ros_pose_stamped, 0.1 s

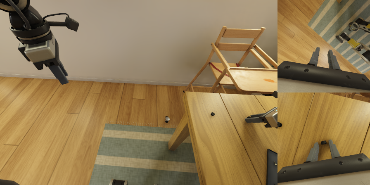R 440 -506 16, 36 22 -91, 52 -86 0, 32. L 371 269 282, 0 0 -100, -86 -51 0, 27. Base. Head 5 50. Camera 117 7 535, 64 6 -77, 10 -100 0
right_pose: {position: {x: 0.4403, y: -0.5057, z: 0.0157}, orientation: {x: -0.941, y: -0.262, z: -0.206, w: 0.057}}
right_gripper: {position: 0.0319}
left_pose: {position: {x: 0.3712, y: 0.2686, z: 0.2823}, orientation: {x: -0.868, y: 0.497, z: -0.001, w: 0.000}}
left_gripper: {position: 0.0270}
base: {forward: 0.0000, left: 0.0000, turn_left: 0.000}
head: {pan: 0.096, tilt: 0.872}

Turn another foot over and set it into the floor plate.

right_pose: {position: {x: 0.4402, y: -0.5057, z: 0.0227}, orientation: {x: -0.941, y: -0.262, z: -0.206, w: 0.057}}
left_pose: {position: {x: 0.3711, y: 0.2686, z: 0.2824}, orientation: {x: -0.868, y: 0.497, z: -0.001, w: 0.000}}
